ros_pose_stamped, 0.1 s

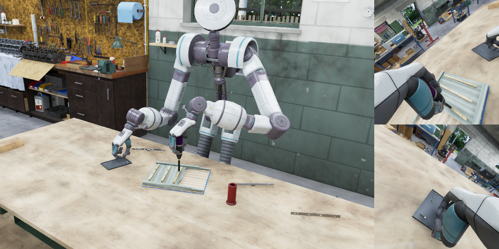R 659 -238 777, 0 0 -100, 97 -22 0, 0, tips 24 44 133, 27 73 135, 9 54 92. L 621 134 917, -4 0 -100, -98 21 3, 23, tips 21 -30 152, 33 -73 154, 9 -75 154. Base. Camera 1916 1053 1608, -78 -53 -33, -56 82 3
right_pose: {position: {x: 0.6594, y: -0.2376, z: 0.7772}, orientation: {x: 0.782, y: 0.623, z: -0.001, w: 0.001}}
right_gripper: {position: 0.0000}
right_thumb: {thumb_x: 0.0239, thumb_y: 0.0439, thumb_z: 0.1334}
right_index: {index_x: 0.0268, index_y: 0.0729, index_z: 0.1355}
right_middle: {middle_x: 0.0089, middle_y: 0.0544, middle_z: 0.0923}
left_pose: {position: {x: 0.6212, y: 0.1338, z: 0.9168}, orientation: {x: 0.629, y: -0.777, z: -0.010, w: 0.015}}
left_gripper: {position: 0.0234}
left_thumb: {thumb_x: 0.0210, thumb_y: -0.0300, thumb_z: 0.1524}
left_index: {index_x: 0.0331, index_y: -0.0729, index_z: 0.1539}
left_middle: {middle_x: 0.0086, middle_y: -0.0748, middle_z: 0.1542}
base: {forward: 0.0000, left: 0.0000, turn_left: 0.000}

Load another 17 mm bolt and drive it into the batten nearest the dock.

right_pose: {position: {x: 0.6596, y: -0.2377, z: 0.7771}, orientation: {x: 0.782, y: 0.623, z: -0.001, w: 0.000}}
right_gripper: {position: 0.0003}
right_thumb: {thumb_x: 0.0239, thumb_y: 0.0437, thumb_z: 0.1338}
right_index: {index_x: 0.0268, index_y: 0.0731, index_z: 0.1355}
right_middle: {middle_x: 0.0089, middle_y: 0.0545, middle_z: 0.0924}
left_pose: {position: {x: 0.6212, y: 0.1340, z: 0.9126}, orientation: {x: 0.629, y: -0.777, z: -0.010, w: 0.015}}
left_gripper: {position: 0.0082}
left_thumb: {thumb_x: 0.0244, thumb_y: -0.0661, thumb_z: 0.1403}
left_index: {index_x: 0.0311, index_y: -0.0596, index_z: 0.1490}
left_middle: {middle_x: 0.0078, middle_y: -0.0546, middle_z: 0.1443}
base: {forward: 0.0001, left: 0.0001, turn_left: 0.000}
